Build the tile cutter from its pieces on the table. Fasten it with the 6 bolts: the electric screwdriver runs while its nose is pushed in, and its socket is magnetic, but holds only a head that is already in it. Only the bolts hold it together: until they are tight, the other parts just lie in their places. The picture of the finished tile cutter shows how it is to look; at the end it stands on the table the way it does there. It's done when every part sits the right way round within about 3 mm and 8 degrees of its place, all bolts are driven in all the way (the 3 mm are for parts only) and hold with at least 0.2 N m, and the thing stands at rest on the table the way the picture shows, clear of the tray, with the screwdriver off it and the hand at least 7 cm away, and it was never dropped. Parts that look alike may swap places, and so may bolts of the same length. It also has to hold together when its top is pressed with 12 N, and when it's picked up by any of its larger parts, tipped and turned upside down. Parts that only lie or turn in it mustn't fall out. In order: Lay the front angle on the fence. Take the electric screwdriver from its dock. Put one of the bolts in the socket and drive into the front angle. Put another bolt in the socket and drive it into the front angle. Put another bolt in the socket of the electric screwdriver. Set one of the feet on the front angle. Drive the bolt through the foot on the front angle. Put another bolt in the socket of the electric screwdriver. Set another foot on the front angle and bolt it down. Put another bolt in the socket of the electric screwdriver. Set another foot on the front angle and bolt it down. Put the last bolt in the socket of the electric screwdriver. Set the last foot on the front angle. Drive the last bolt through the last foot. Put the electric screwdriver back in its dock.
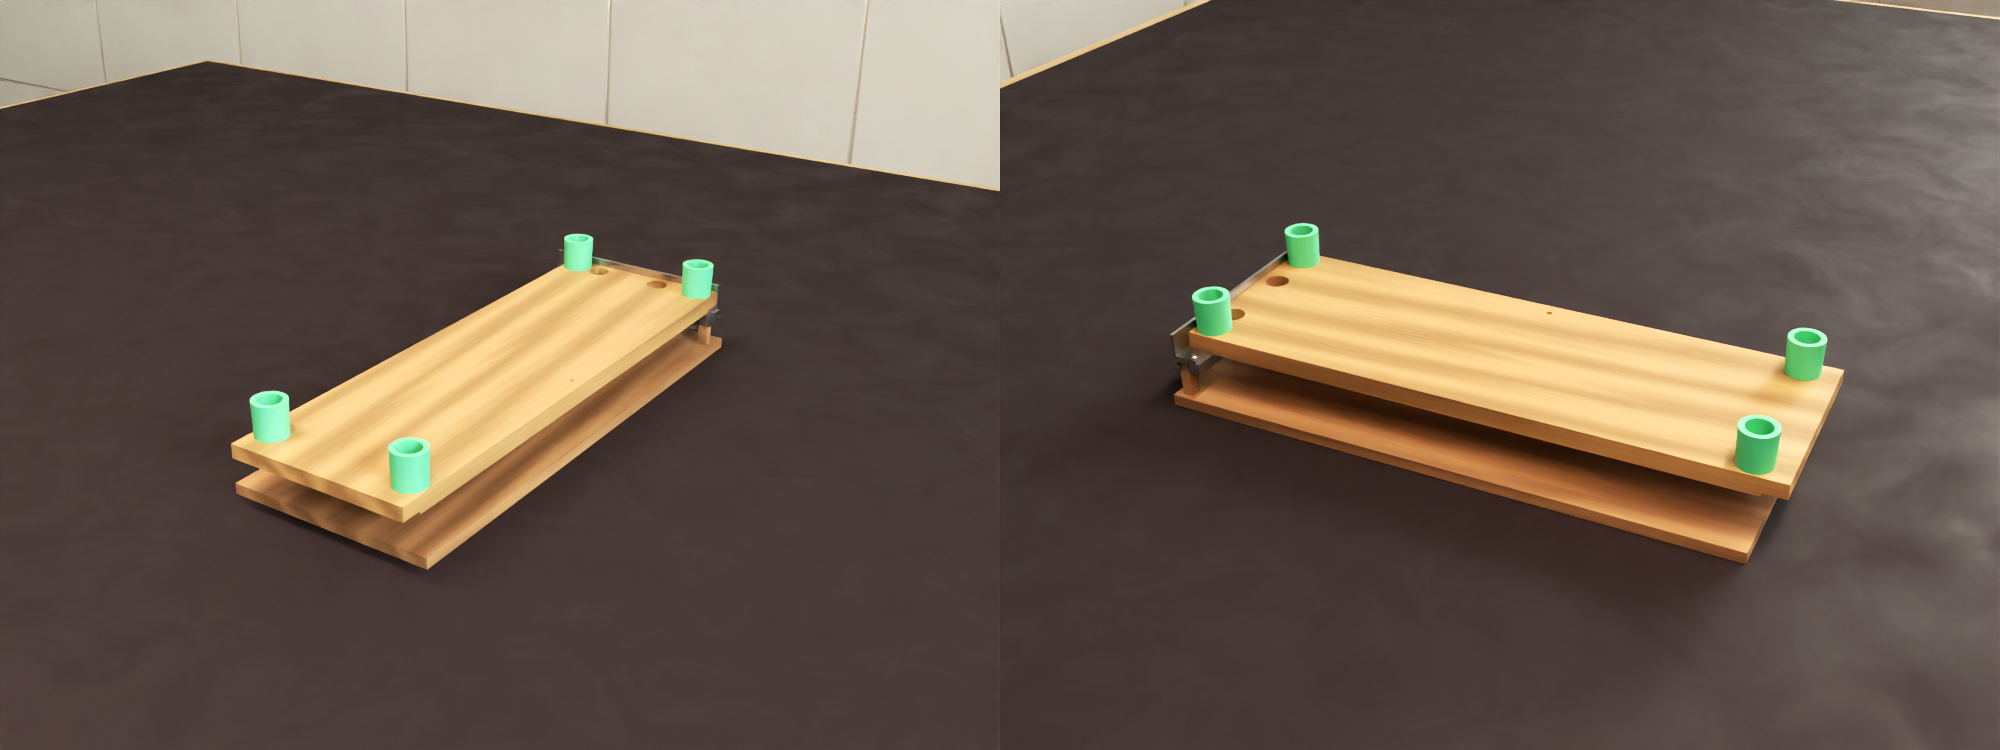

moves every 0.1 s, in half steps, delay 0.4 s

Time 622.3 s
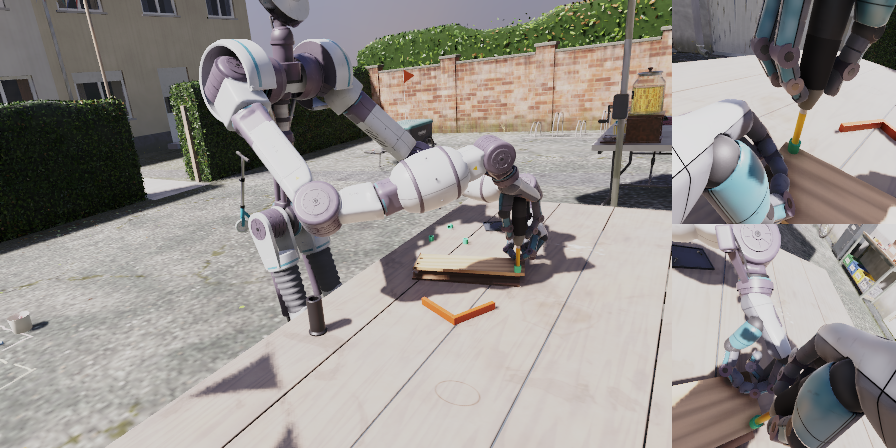C518 R612609533493600496592508538024t523536652i533579653m508582653e483573512 L615635549441577476462500592000t524450632i528433635m509445581e571580675

hold
hold
hold
hold
hold
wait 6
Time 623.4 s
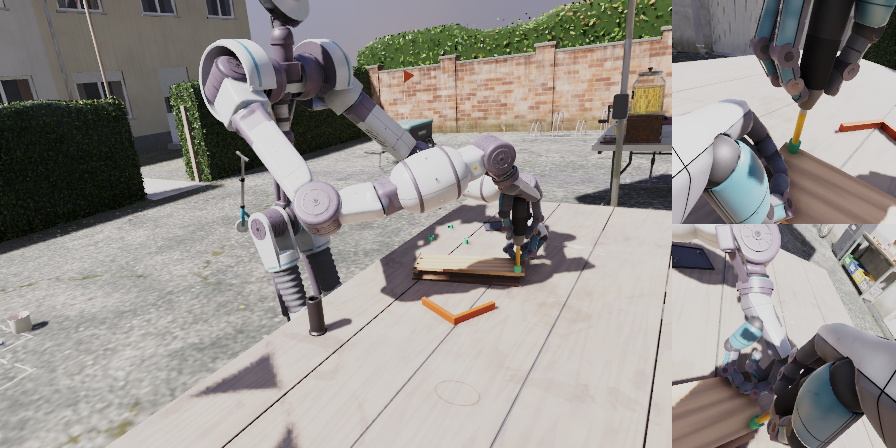C518 R612609533493600496592508538024t523536652i533579653m508582653e483573512 L615635549441577476462500592000t524450632i528433635m509445581e571580675

hold
hold
hold
hold
hold
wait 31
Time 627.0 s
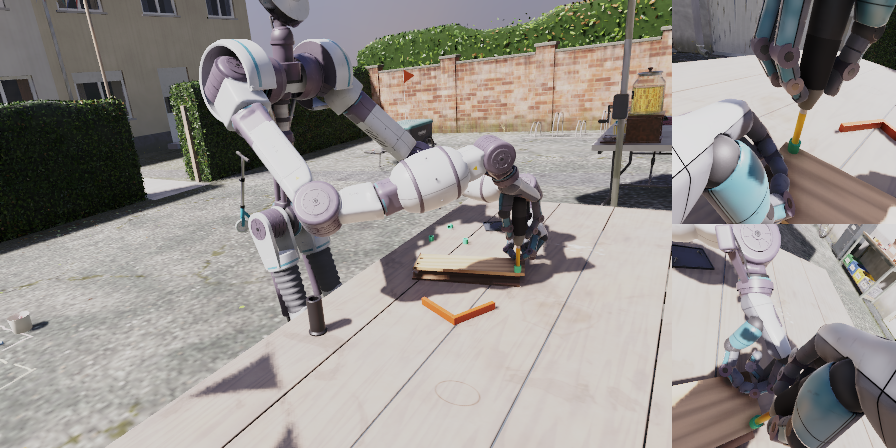C518 R613609533493600496592508538024t523536652i533579653m508582653e483573512 L615635549441577476462500592000t524450632i528433635m509445581e571580675

hold
hold
hold
hold
hold
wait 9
